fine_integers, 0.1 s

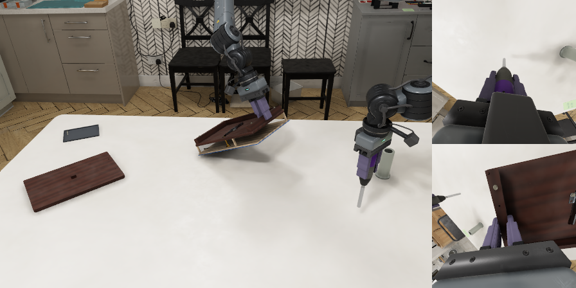R 213 -199 200, -10 49 -87, 17 -85 -50, 17. L 196 183 178, 0 0 -100, -100 0 0, 35. Base. Camera 1006 594 812, -50 -68 -54, -79 62 -5
21311,-19891,19965,-26118,-2571,724,1717,19628,18282,17832,-22219,22195,-76,3480,0,0,0

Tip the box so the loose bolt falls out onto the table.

21341,-19914,20063,-26108,-2552,701,0,19632,18260,17923,-22219,22194,-81,2505,30,1,0
